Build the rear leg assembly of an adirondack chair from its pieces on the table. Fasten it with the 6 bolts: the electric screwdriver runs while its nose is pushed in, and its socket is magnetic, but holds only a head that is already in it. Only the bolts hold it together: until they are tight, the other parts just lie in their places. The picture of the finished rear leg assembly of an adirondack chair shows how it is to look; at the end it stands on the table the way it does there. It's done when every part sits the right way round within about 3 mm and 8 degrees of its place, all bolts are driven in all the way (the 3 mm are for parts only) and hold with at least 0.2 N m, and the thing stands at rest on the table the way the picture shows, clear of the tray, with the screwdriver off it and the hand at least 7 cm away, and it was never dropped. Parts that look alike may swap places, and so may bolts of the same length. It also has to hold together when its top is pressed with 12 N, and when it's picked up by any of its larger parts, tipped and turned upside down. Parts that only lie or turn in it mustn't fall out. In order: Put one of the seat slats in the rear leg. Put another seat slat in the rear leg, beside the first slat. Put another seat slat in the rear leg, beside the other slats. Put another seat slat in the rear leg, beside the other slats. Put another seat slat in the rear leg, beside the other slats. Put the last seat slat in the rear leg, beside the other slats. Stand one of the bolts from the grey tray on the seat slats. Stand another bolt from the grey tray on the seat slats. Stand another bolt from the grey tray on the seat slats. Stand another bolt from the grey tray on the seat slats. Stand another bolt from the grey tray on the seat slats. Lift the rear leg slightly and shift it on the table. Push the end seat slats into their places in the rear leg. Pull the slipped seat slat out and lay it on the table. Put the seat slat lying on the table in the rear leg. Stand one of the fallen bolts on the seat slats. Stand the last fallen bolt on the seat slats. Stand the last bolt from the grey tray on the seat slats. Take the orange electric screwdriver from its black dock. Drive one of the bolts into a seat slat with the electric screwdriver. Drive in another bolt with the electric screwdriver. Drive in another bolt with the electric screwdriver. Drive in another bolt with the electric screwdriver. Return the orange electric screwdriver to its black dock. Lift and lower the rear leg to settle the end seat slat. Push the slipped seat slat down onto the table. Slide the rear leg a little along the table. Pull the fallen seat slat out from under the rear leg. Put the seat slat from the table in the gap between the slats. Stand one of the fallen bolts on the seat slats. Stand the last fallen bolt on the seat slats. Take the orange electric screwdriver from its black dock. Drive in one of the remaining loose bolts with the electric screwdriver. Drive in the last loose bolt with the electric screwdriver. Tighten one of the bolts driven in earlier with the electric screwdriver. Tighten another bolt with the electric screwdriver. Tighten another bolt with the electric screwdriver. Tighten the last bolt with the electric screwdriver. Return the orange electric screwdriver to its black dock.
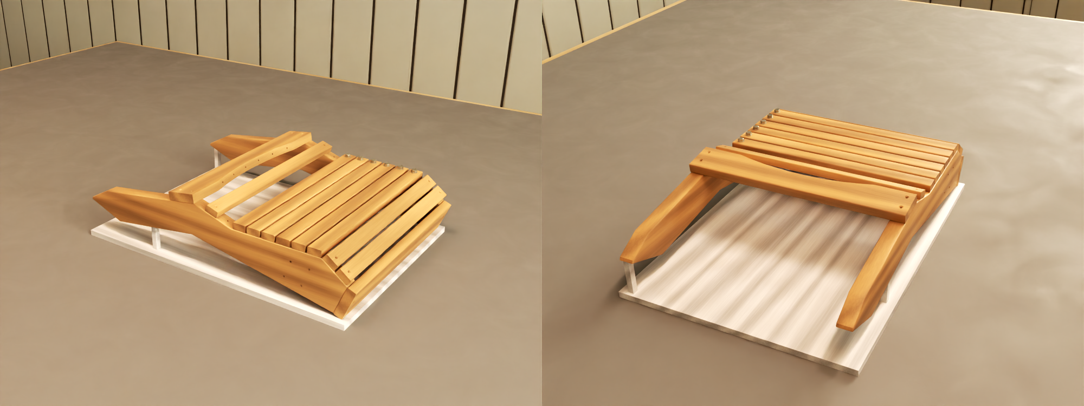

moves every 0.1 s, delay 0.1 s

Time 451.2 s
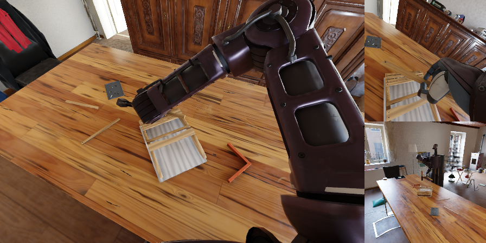C554 R480607338479597516533492594004t515527590i515548592m505537553r492536547l482536543e539531313 E496553

R500533499e501535496
R500534499e501536495
R499533499e501535495
R499529499e501531494
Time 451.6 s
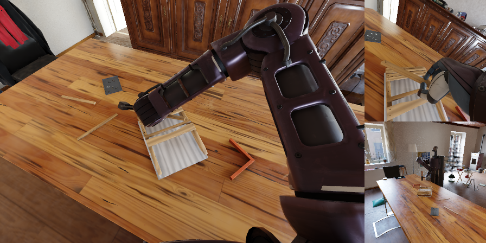C554 R480610338479597515532492594004t515527590i515548592m505537553r492536547l482536543e539534313 E496553

R499523499e501525493
R499515499e501517493
R500507499e501509493
hold
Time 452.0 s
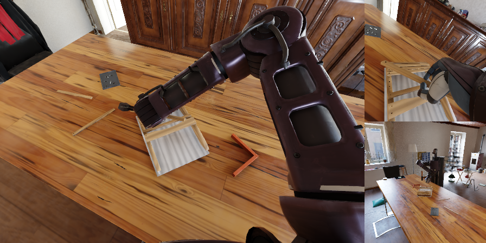C554 R480610338479597516533492594004t515527590i515548592m505537553r492536547l482536543e539534313 E496553

Rt500505498
hold
hold
hold
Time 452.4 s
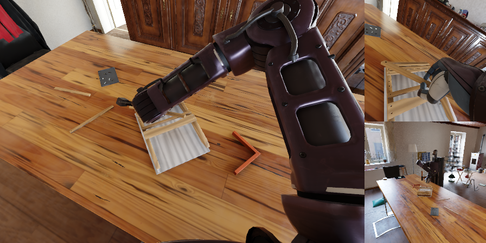C554 R480606338479597516533492594004t515527590i515548592m505537553r492536547l482536543e539530313 E496553

hold
R499500499
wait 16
Rt499505498
R499500500500499500500
R500502502501496500500
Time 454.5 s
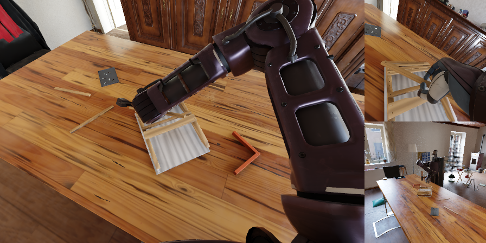C554 R480606338479597516532492594004t515527590i515548592m505537553r492536547l482536543e539531313 E496553

R500503504502492500500
R501505507502488500500
R501506510503485500500e517509502
R502507512503483500500e523515503
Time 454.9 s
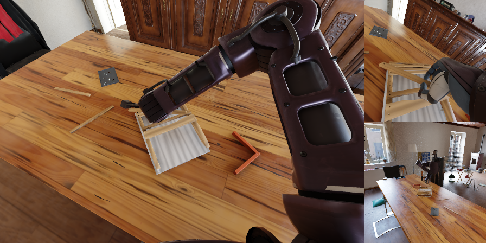C554 R480608340477596515521490597004t514527590i515548592m505537553r492536547l482536543e541531313 E496553

R502507512504482501500
R502507512504482501500
R501507512504482501500
R501507512503482501500
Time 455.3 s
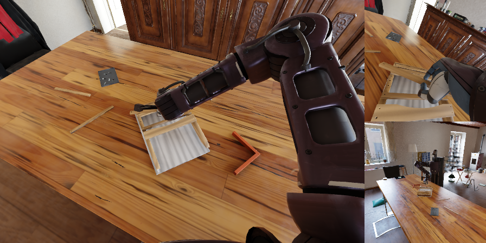C554 R481611345473595514498485599004t514527590i515548592m505537553r492536547l482536543e550537314 E496553

R501507511503482502500i502493495
R501507511503482502500t501505498
R501507512503482502500
R500507512503482502500e510508499
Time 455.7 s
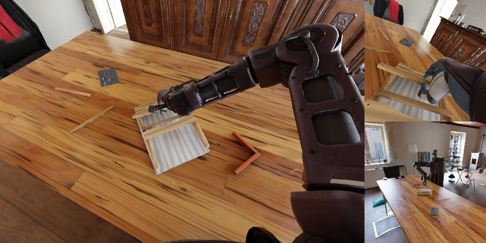C554 R482614350468594510474481595004t514526590i516548591m505537553r492536547l482536543e556540313 E496553

R500507512503483502500t500506498
R501509511503483502500i500494497
R502510510503485502500
R501513507502489502500
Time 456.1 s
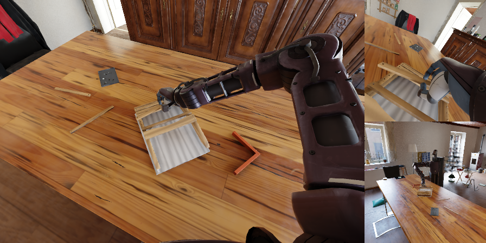C554 R482617355464593506453477585004t514526590i516548591m505537553r492536547l482536543e560544313 E496553

R499515504501493501500
R499516501
R499513499
R500508499
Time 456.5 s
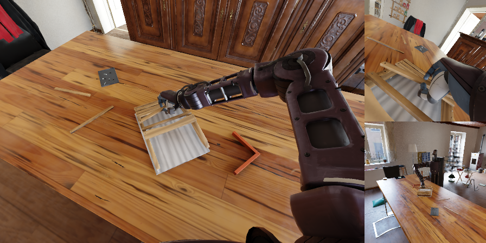C554 R482623356463593503446475580004t514527591i515548592m505537553r492536547l482536543e560550313 E496553

hold
R499501499
hold
hold
hold
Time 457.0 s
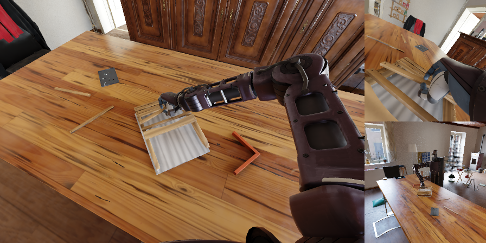C554 R483625356463593504446475580004t514527591i515548592m505537553r492536547l482536543e561553313 E496553

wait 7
Rt501506497
hold
hold
hold
hold
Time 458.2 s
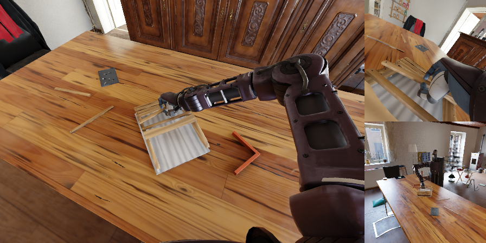C554 R483625356463593504446475581004t515527590i515548592m505537553r492536547l482536543e561553313 E496553

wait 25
R500501500500499502500
R501503501498498505500
R502507501497497508500t499506497
R502510501496497509500
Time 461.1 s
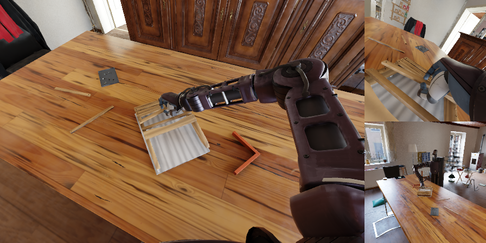C554 R483626357459591502446474580004t515527590i515548592m505537553r492536547l482536543e562555313 E496553

R502511501497498506500
R500509501t500506498
R499506500500500501500
R498505499
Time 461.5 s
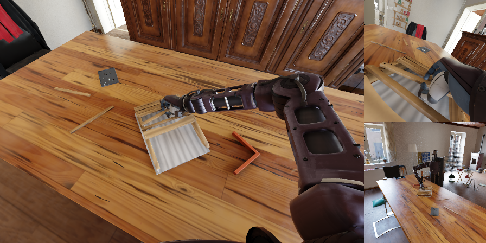C554 R483630357453588497446473580004t514527590i515548592m505537553r492536547l482536543e564562311 E496553

hold
R499502499
hold
R499500499
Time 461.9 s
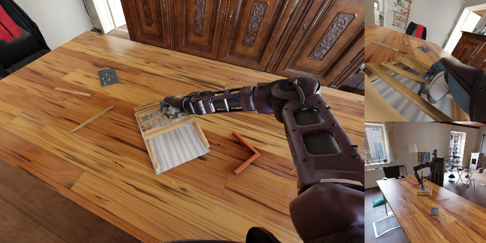C554 R483631357452588497446473580004t514527591i515548592m505537553r492536547l482536543e564564311 E496553

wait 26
Rt501506497
hold
hold
hold
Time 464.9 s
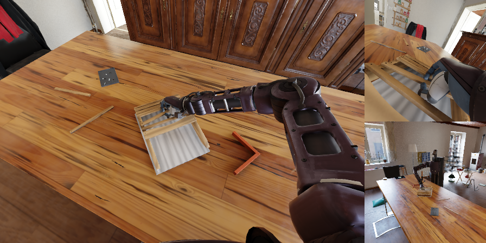C554 R483631357452588497446473580004t515527590i515548592m505537553r492536547l482536543e564564311 E496553

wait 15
R499498499
R499497499
R499497499500501500500
R500498499500502500500
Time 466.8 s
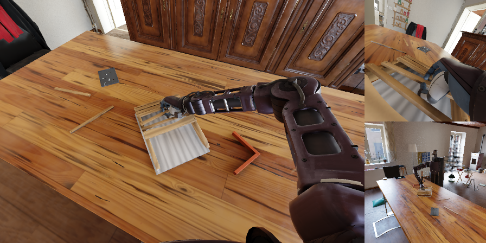C554 R483631357452588497446473580004t515527590i515548592m505537553r492536547l482536543e564564311 E496553

hold
R499500498
R499501499
R499502499
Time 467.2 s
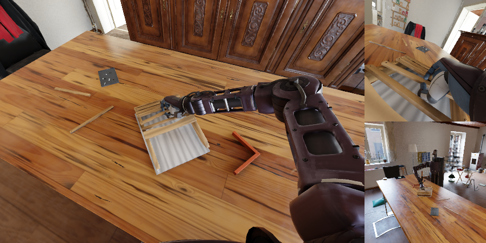C554 R483630357452588498447473581004t515527590i515548592m505537553r492536547l482536543e564564311 E496553

hold
hold
Rt500505498
hold
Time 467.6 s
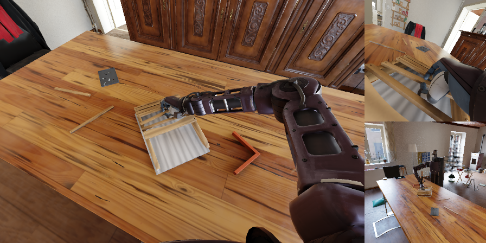C554 R483631357452588498447473581003t515527590i515548592m505537553r492536547l482536543e564564311 E496553

hold
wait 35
Rt500503499i501497498
Rt500501500i500499500
Rt500498500i500502500
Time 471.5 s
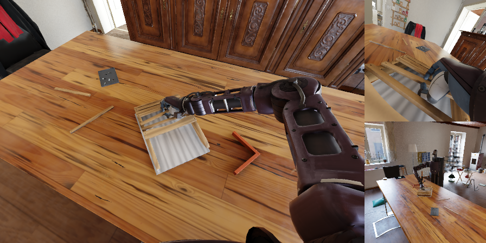C554 R483631357452588498447473581004t515527590i515548592m505537553r492536547l482536543e564564311 E496553

R499500499t500497500i499503500
hold
Ri500501500
Rt500495501i500502500
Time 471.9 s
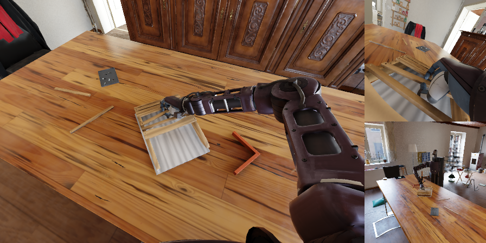C554 R483631357452588498447473581006t515526590i515551592m505537553r492536547l482536543e564564311 E496553

Rt500494501
hold
Rt499494501
Rt499494501
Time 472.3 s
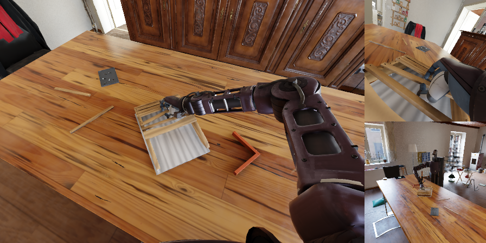C554 R483631357452588498447473581008t515524590i515552592m505537553r492536547l482536543e564564311 E496553

hold
Rt500494501
Rt500495500
hold
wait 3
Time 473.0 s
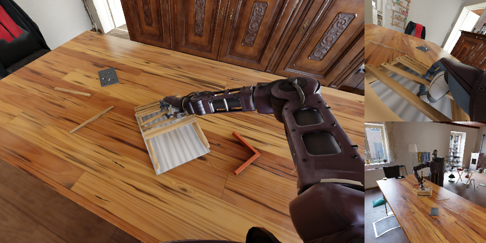C554 R483631357452588498447473581011t515521590i515553592m505537553r492536547l482536543e564564311 E496553

Rt500498500i500502500m500500501r500500501l500499501
hold
Rt500499500
Rt500498500
Rt500497500
hold
Rt500496501
Rt500495501
hold
Rt500495500
Rt500495500
Rt500494500
hold
Rt500496501r500499500
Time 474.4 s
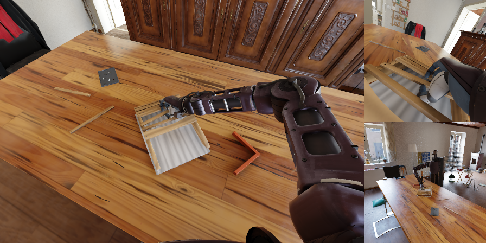C554 R483631357452588498447473581014t514520589i515555592m505537554r492536548l482535544e564564311 E496553

Rt500497500
Rt500496500
Rt501496500
hold
Rt501496500
Rt502497500
hold
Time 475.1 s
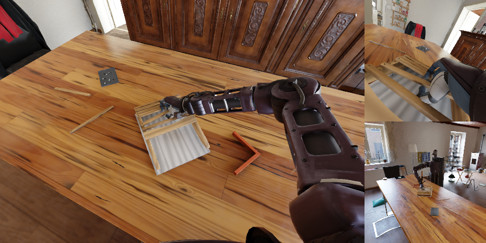C554 R483631357452588498447473581015t515518589i515555592m505537554r492535548l482535544e564564311 E496553

Rt502497500
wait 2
Rt502497500
Rt503497500
hold
Rt502498501m500500501r500500501
Rt501498501
hold
Rt502497500
Rt501497499
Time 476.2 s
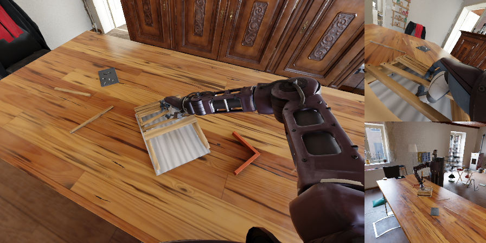C554 R483631357452588498447473580016t517518589i515555592m505537555r492535549l482535544e564564311 E496553

hold
hold
hold
hold
hold
Rt501497500
hold
Rt502497500
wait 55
R500499498
R501499498
R502499499
R503499500t499499501l500500501
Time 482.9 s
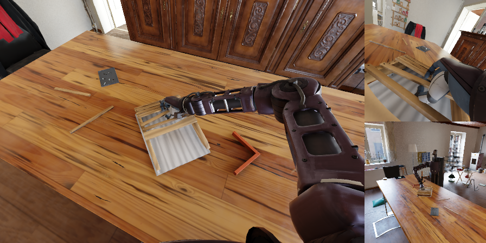C554 R483631357452588498447473580016t519517589i515555592m505537555r492535549l482535544e565564311 E496553

R499499499
Rt498498501
R498499498t499498500
Rt500498499
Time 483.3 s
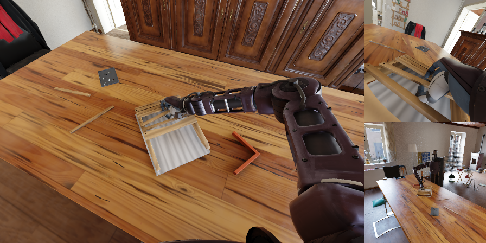C554 R483631357452588498447473581016t517518590i515555592m505537555r492535549l482535545e564564311 E496553

Rt499498499
hold
Rt499498501
Rt500498500
Rt501498500
hold
hold
Rt501498500
hold
hold
Rt502498500
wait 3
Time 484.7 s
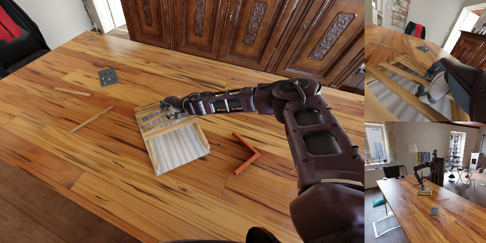C554 R484631357452588498447473580016t518517589i515555592m505537555r492535549l482535545e565565310 E496553

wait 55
Rt500498501i500501499m500499505r500499504l500498504
R500499498t496496502i500498499m500499507r500499506l500498505
R501499497t496500501i501494498m500500504r500499503l500499502
R502500498t497502500i501493497m500500498r500501498l501501498
R504500498t499504499i501493497m500500497r500500498l501501498
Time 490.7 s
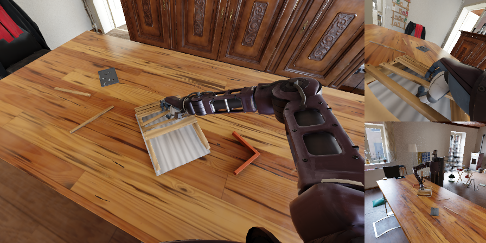C554 R484631357452588498447473581015t515517590i515553591m505536561r492534554l482533549e565564311 E496553

R504500499t499504499i500496499m500500497r500500498l501501498
R504500499t500503499m500500497r500500498l500500498
R503500500t500503500
R503499500t500502500m500500498r500500498l500500498
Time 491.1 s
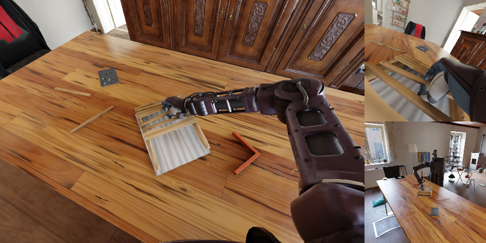C554 R485631357452588498447473581005t514524589i516546589m505537557r492534551l483534546e566564310 E496553

R503499500t500501501i499508503m500499506r500500505l500499504
Rt500501501i498509504m500500507
Ri499507503m500500505r500500505
Rt500500502i499504502m500501503l500500502
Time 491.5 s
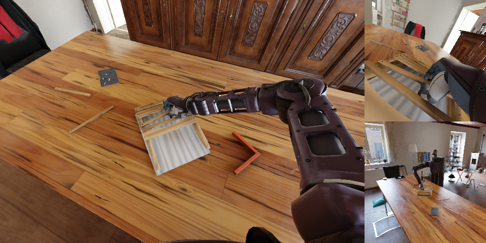C554 R486631357452588498447473581004t515527589i515551591m505536560r492534553l483533548e567564310 E496553

Ri500500499
Rt500499501i500499499l500500501
hold
Rt500499500i500499500
hold
R499500498
R500500497t500499500
hold
